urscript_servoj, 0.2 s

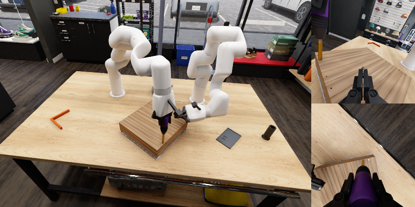R joints 56 35 -29 69 19 69 -15, 592 85 263, 14 13 -98, 69 -73 1, 36. L joints -16 11 5 148 88 83 -142, 435 161 160, 20 -97 -11, -93 -23 28, 2. Camera 1147 87 807, -78 -7 -63, -11 99 3
servoj([0.9842, 0.6190, -0.5048, 1.1999, 0.3306, 1.2074, -0.2567]) # right
rq_move(152) # right
servoj([-0.2803, 0.1874, 0.0883, 2.5763, 1.5412, 1.4500, -2.4744]) # left
rq_move(250) # left

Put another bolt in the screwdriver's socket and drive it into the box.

servoj([0.9824, 0.6239, -0.5015, 1.2076, 0.3350, 1.2050, -0.2580]) # right
rq_move(255) # right
servoj([-0.2548, 0.1925, 0.1160, 2.5880, 1.6164, 1.4380, -2.4920]) # left
rq_move(255) # left
